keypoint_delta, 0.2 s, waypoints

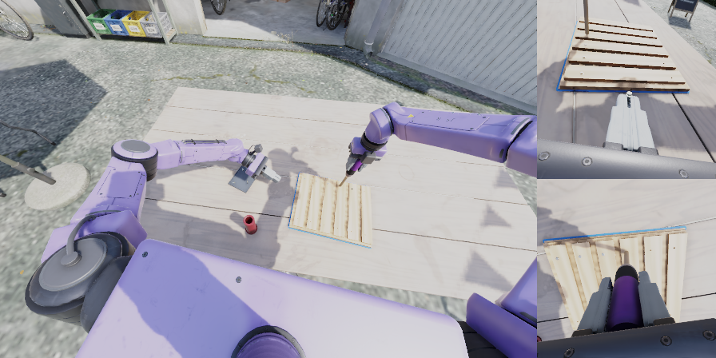R 312 538 369, 0 100 0, 99 0 -15, 31. L 34 640 376, 82 39 -41, -44 -1 -90, 2. Base. Camera 1468, 0 86 51, 100 0 0

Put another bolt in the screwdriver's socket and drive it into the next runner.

R501505500509499499490499502 L527522504505443478504442468
